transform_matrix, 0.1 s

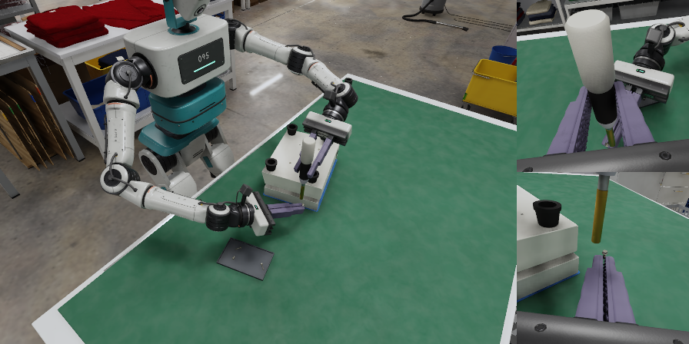R 631 -125 101, 49 83 -28, 86 -51 0, 2. L 627 -114 251, 7 -89 -46, -100 -8 0, 29. Base. Camera 916 -694 840, -45 58 -68, 79 61 0
right matrix: 0.147 0.860 0.488 0.631 0.239 -0.510 0.826 -0.125 0.960 -0.004 -0.281 0.101; gripper: 0.002
left matrix: 0.035 -0.997 0.070 0.627 -0.457 -0.078 -0.886 -0.114 0.889 -0.001 -0.458 0.251; gripper: 0.029
base: 0.000 0.000 0.000

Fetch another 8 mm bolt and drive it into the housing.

right matrix: 0.146 0.860 0.488 0.631 0.240 -0.510 0.826 -0.124 0.960 -0.004 -0.281 0.101; gripper: 0.000
left matrix: 0.034 -0.997 0.070 0.626 -0.455 -0.078 -0.887 -0.114 0.890 -0.002 -0.456 0.252; gripper: 0.000
